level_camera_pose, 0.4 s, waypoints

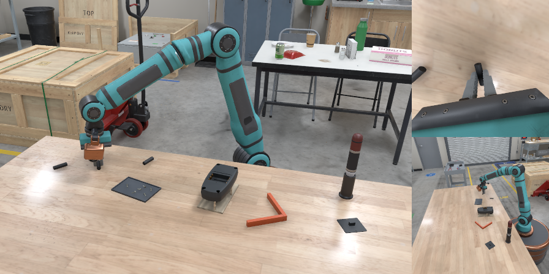R -407 767 1317, -1 100 0, 96 1 28, 14. Camera 787, 1 44 90, 100 -1 0
R398692579499600500596501528014

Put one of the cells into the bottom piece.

R400684578499600500596501529000
